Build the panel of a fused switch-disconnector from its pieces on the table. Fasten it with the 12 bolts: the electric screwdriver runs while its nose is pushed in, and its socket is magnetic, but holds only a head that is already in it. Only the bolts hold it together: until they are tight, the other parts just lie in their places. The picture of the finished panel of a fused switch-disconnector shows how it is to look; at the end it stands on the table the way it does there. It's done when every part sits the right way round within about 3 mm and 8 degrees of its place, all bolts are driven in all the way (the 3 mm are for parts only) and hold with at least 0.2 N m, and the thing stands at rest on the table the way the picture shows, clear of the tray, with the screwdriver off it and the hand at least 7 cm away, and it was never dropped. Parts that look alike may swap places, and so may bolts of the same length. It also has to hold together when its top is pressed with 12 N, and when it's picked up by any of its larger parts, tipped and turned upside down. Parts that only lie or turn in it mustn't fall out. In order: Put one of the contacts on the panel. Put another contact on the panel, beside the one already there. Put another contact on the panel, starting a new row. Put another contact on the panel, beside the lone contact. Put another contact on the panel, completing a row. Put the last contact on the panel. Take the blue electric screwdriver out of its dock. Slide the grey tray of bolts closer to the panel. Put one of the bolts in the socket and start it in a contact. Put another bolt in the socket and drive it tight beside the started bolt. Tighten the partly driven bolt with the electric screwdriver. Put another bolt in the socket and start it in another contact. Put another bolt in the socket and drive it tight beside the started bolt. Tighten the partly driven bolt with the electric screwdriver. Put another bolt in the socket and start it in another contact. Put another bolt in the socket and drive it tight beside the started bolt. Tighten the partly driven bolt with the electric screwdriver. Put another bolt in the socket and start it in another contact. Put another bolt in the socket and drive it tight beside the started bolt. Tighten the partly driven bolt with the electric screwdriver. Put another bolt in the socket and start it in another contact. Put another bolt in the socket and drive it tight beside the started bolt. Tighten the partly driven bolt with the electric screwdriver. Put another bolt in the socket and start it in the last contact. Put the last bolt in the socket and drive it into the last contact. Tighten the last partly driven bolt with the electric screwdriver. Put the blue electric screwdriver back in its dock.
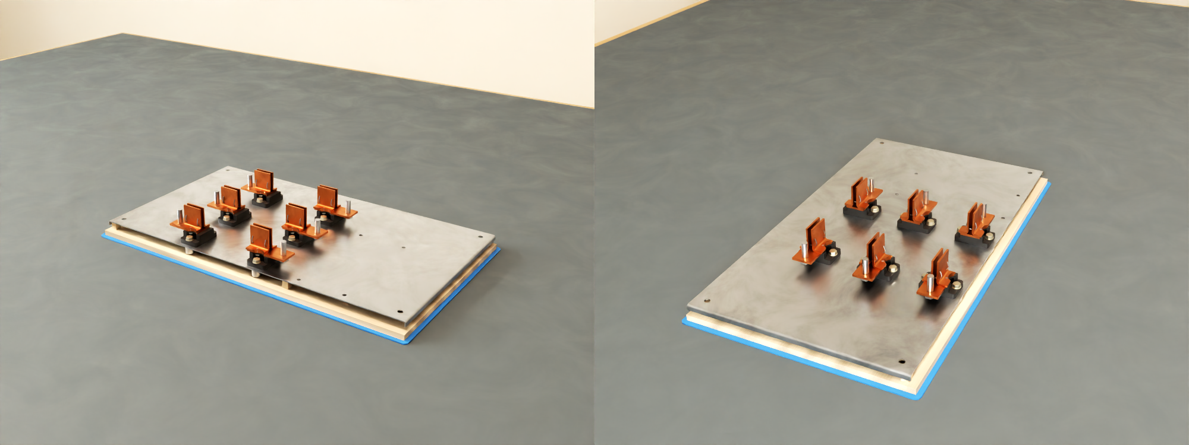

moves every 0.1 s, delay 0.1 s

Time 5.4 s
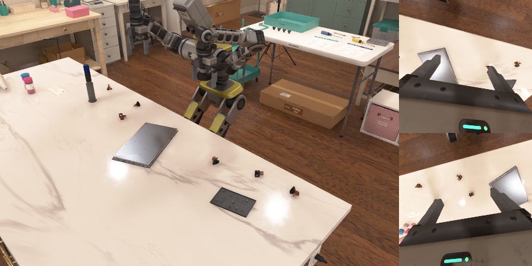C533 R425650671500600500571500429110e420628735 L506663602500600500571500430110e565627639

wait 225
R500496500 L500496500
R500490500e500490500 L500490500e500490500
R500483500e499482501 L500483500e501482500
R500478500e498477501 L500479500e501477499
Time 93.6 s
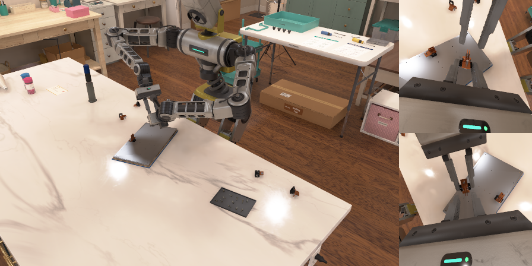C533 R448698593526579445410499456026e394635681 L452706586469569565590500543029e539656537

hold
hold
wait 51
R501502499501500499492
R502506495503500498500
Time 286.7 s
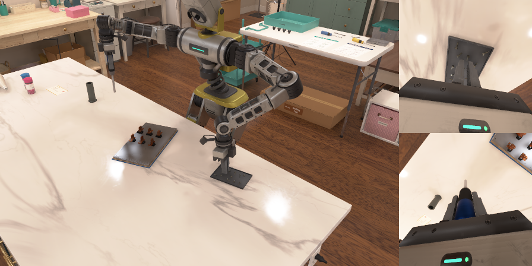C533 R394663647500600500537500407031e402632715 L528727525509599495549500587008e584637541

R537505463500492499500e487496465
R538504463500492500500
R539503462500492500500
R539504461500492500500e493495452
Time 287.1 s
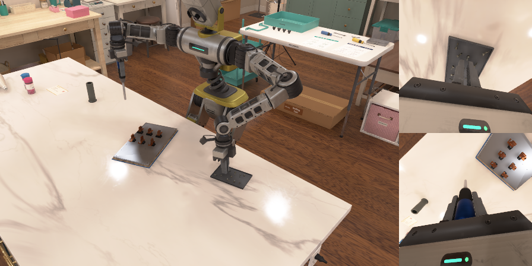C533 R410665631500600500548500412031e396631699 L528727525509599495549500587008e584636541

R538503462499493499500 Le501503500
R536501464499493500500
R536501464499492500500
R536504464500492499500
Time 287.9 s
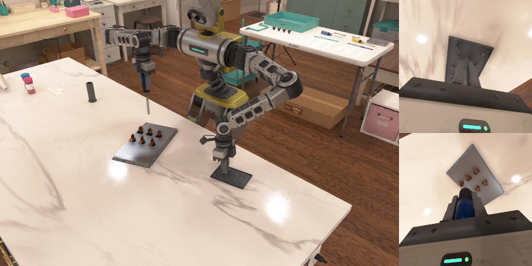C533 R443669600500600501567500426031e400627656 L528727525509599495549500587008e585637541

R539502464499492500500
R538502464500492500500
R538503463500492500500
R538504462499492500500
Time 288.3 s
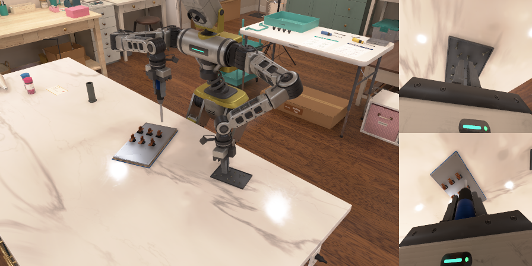C533 R460670584500600501575500434031e411627636 L528727525509599495549500587008e585637541

R538504462499493500500
R536504464499493500500
R530506469499494500500
R521509476499495500500
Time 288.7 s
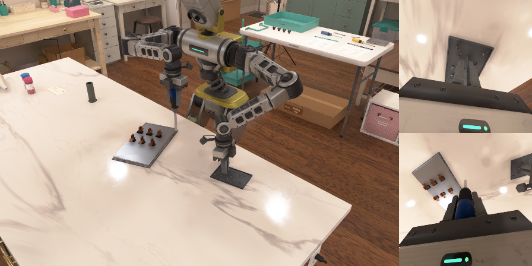C533 R477672569500600501582500443031e428627621 L528727525509599495549500587008e585637541

R509511487
R502510496
hold
hold
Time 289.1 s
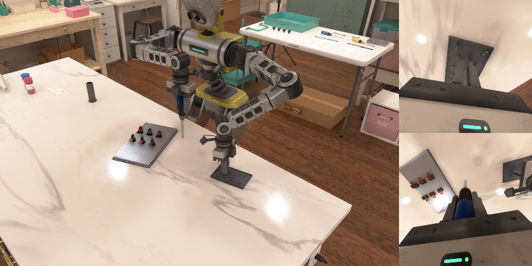C533 R483677562500600500585500447031e435629616 L528727525509599495549500587008e585637541

R499499500
hold
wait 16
L500502500
L500506501
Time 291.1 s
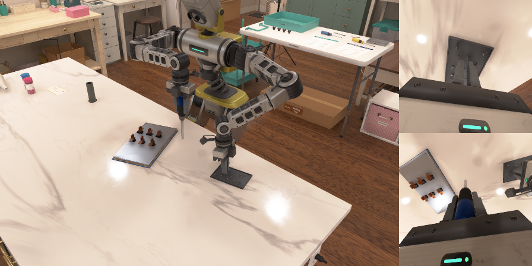C533 R482677562500600500585500447031e435629616 L528727525509599495549500587008e585637541

L501508501
L501507501
L500505501
L499504501
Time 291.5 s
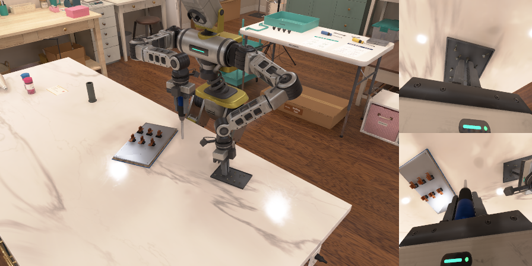C533 R482677562500600500585500447031e435629616 L528730525509599495550500587008e584638541

L500503500
hold
L500504500
hold
L501505500
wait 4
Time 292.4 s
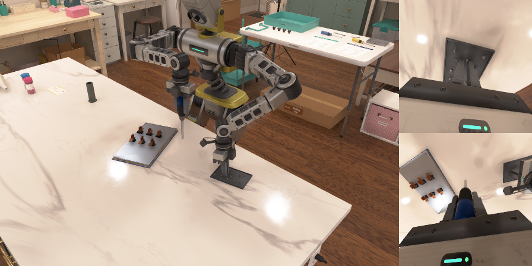C533 R482677563500600500585500447031e435629616 L528730526509599495549500587008e583638540

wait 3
L500504500
L500501500
L500500500
hold
L500501500
hold
L500502500500500500503
L500502500500500500503
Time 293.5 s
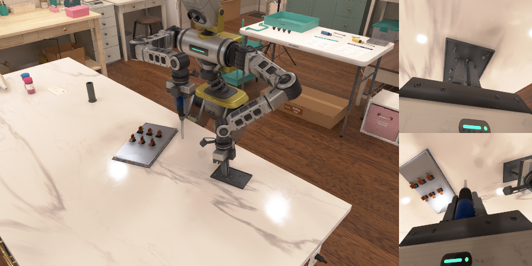C533 R482677563500600500585500447031e435629616 L528730526509599495549500587008e583638540

hold
L500502500500500500496
hold
hold
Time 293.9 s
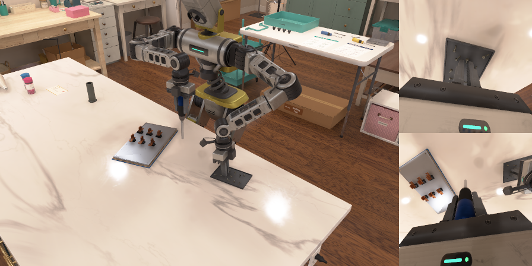C533 R482677563500600500585500447031e435629616 L528730526509599495549500587005e583638540

L500502500500500500495
hold
hold
hold
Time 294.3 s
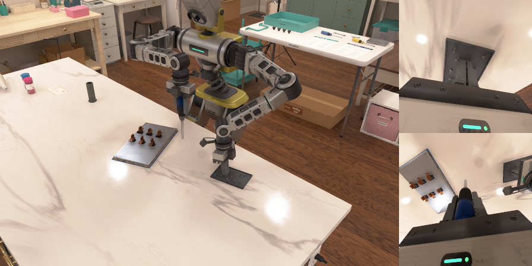C533 R482677563500600500585500447031e435629616 L528730526509599495549500587002e583638540

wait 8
L500501500
L500496500
L499490501501500501500
L491486509507501507500
L480486519513503515500
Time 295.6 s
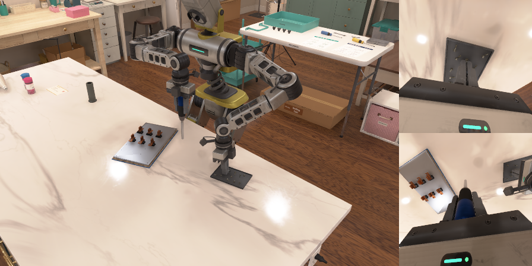C533 R482677562500600500585500447031e435629616 L528728526508600495549500587001e584638541

L470490527519505523500
L464494531523506528500
L462496532525506530500
L462495532525506531500
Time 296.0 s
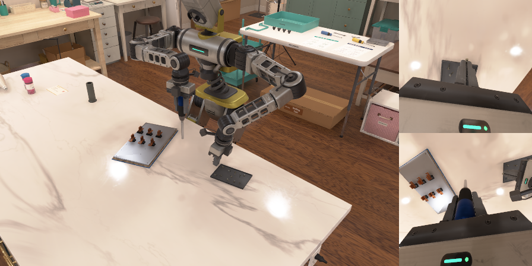C533 R482677562500600500585500447031e435629616 L516724536479595521556494583001e589638543

L463494531525506531500
L465492531525505531500
L466491531525505531500
L468490531524506530500e475533496
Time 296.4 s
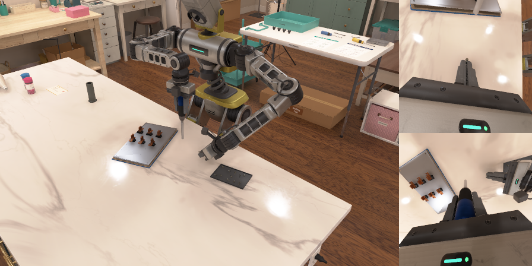C533 R482677562500600500585500447031e435629616 L500721549445564554566493575001e585645542

L471491528521505527500
L475492525518503522500
L482495519511502514500
L489498513
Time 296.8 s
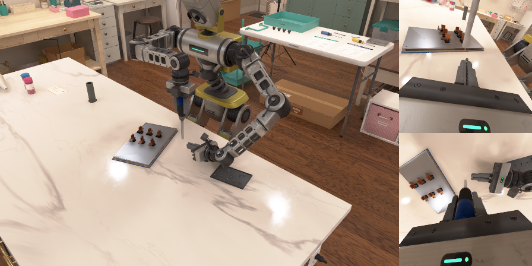C533 R482677562500600500585500447031e435629616 L487718561433519572573499569001e575660541

L494500506
L498500503
hold
hold
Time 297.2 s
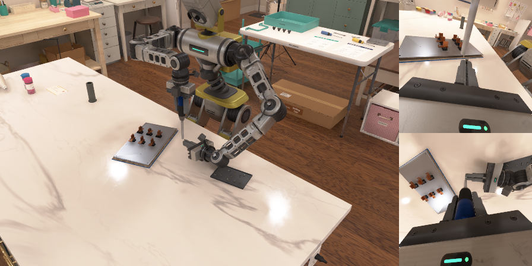C533 R482677562500600500585500447031e435629616 L484717565433513573573500568001e573662542

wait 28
R501499501
R503500504
R504501506
R503502505
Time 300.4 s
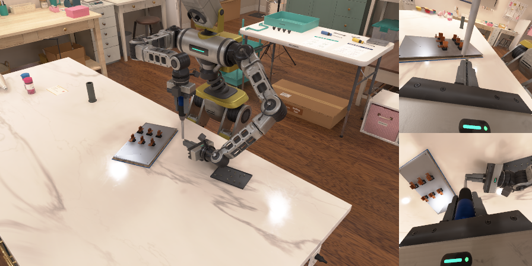C533 R483677563500600500585500447031e435629616 L484717565433513573573500568001e573662542

R502502504
R501502502
R501502501
R501502500
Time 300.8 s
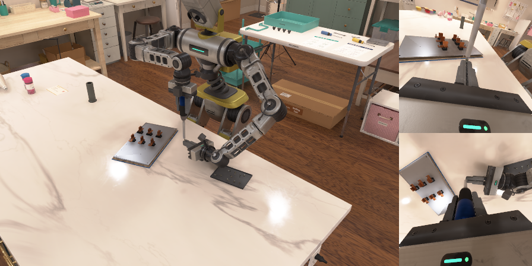C533 R484678565500600500585500447031e434629617 L484717565433513573573500568001e573662542

R501502500
R502501499
R502501498
R503501497
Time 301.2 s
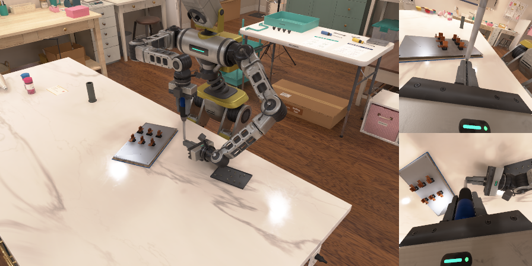C533 R484679565500600500585500447031e434630617 L484717565433513573573500568001e573662542

L500499500500500499500
R502499499 L501499500497500497500
R500499500500508499500 L502499500494500495500
R500499500499529499500 L502499500493500494500
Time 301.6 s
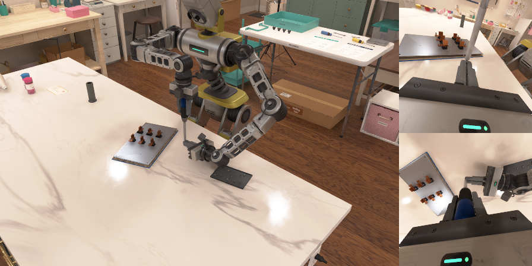C533 R485679564499600501585501447031e436630616 L485717565433516572573500568001e574661541

R499500500499546499500 L501500499495500495500
R499499500499553500500
R499499500500554500500 L500500500499501500500
R500499500500554500500
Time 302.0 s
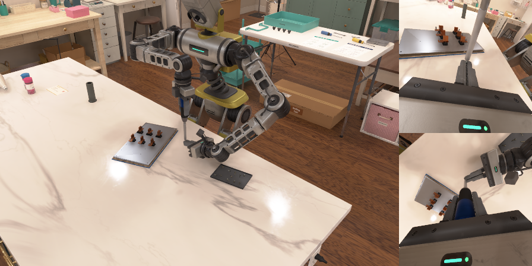C533 R485679564501600500542500409031e435629616 L485717564434526571573499568002e575658541

R500499500499554500500
R500499501499554500500
R500499501500554500500
R500499501500554500500
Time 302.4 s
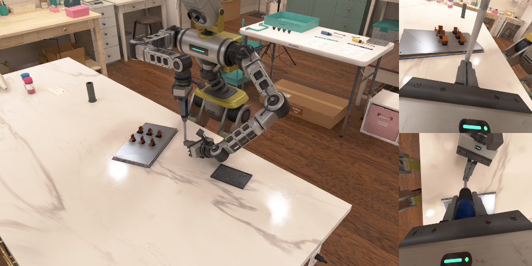C533 R485679564501600499464500407031e434628617 L485717564435526571574500568001e575658541

R501499500500544501500
R501500500500519501500
R500500500500498501500
R499500500500489500500
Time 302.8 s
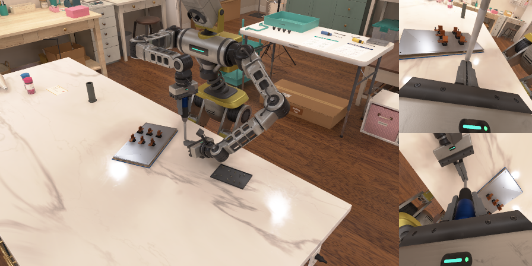C533 R485679564500600499419500442031e435627617 L485717564435526571574500568001e575658541

R499500500500489500500
R500500500500492500500
R500500500500495501500
hold
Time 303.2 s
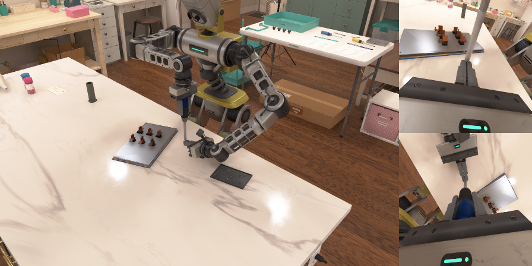C533 R485680564500600500428500431031e435628617 L485717564435526571574500568001e575658541

hold
hold
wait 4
L500499500500500500515
L500500500500500500510
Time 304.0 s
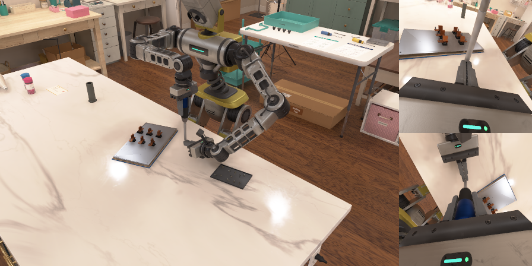C533 R485680564500600500429500429031e435628617 L485717564435526571574500568001e575658541

hold
hold
hold
hold
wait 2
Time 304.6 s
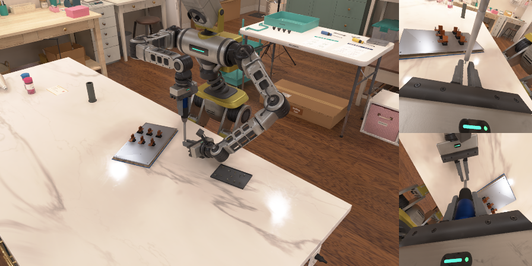C533 R485680564499600499429499429031e435628616 L485717564435526571574500568011e575658541

R500499500500500499500
hold
hold
hold
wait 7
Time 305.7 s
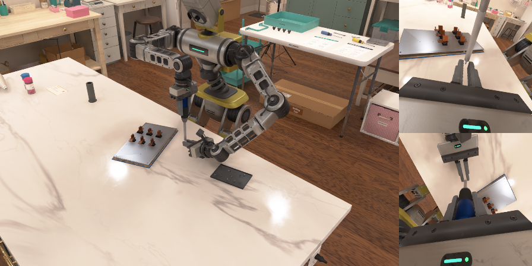C533 R485680564500600500429500429031e435628617 L485717564435526571574500568011e575658541

hold
hold
hold
hold
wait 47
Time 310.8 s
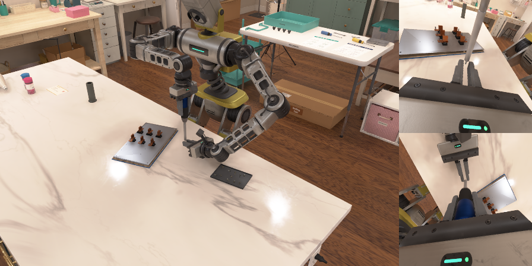C533 R485680564500600500429500429031e435628617 L485717564435526571574500568011e575658541

hold
hold
hold
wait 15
R500494500 L504499496
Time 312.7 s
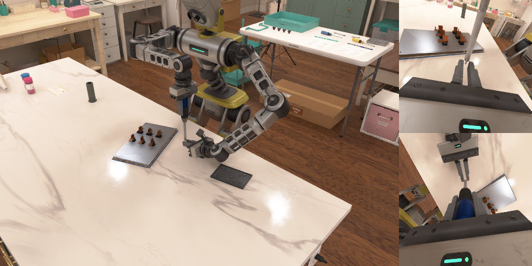C533 R485680564500600500429500429031e435628617 L485717564435526571574500568011e575658541

R499487500 L508497491499500499500e503493499
R487486504 L516499485492504498500
R471490508 L525503481482509497503
R459497513 L531506477474514496500
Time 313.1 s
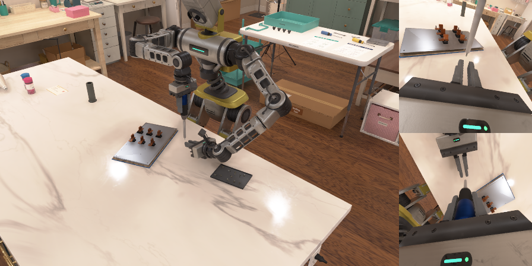C533 R483676565500600499429500429031e433626618 L489717561437530571575502566011e577655540

R455501516 L534507475468517495495
R453504518 L535508474466518494500
R451505519 L535508474466518494500
R450505519 L535507473466518494500
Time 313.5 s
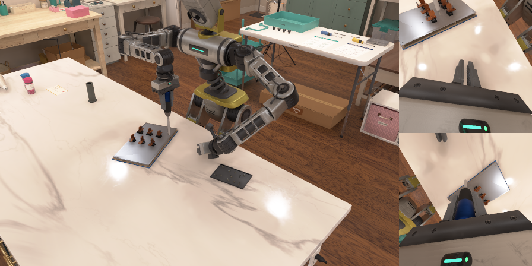C533 R464676571501600499429500429031e419627628 L503720551456565562589520542008e583646541

R450504518 L535507472465518494500
R449503517 L533506473465518494500
R448502515 L531506474466518494500
R452505513 L532505473466518494500
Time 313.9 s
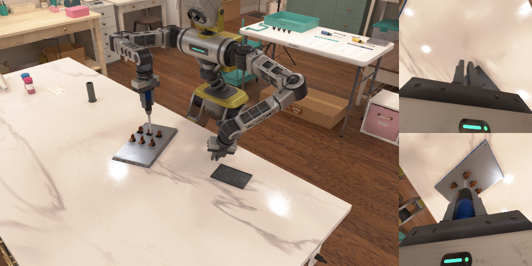C533 R442678578501600499429500429031e407629642 L518722539476592530597524505008e592640545

R459509511 L534503471466518494500
R474514507 L532502473468517495500
R490517503 L527503477472515495500
R499512500 L518507484482510497500
